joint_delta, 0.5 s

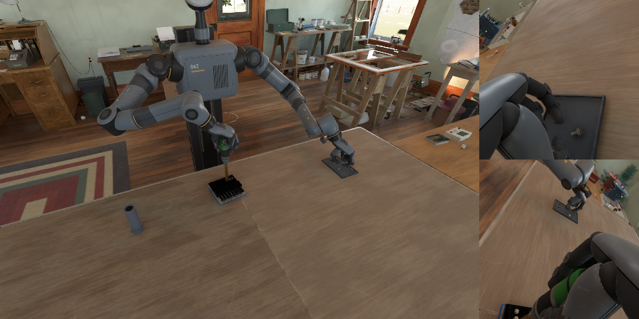R joints 32 54 -37 133 74 -69 -7, 435 -45 189, -2 3 -100, 24 97 2, 25, tips 17 19 123, 25 59 125, 6 62 124, -14 42 56. L joints 4 51 -17 94 16 -66 68, 555 480 24, 0 -1 -100, -73 -68 1, 5, tips 17 -31 107, 25 -61 109, 6 -44 75, -13 -40 67. Torso joints 646. Base. Camera 1181 -288 722, -74 30 -60, 38 92 -2

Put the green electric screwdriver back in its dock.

R546493524497550466507485t502529492i500492497m500481490r500500500 L500500500499500501500499t500500500i500500500m500500500r500500500 B500500500
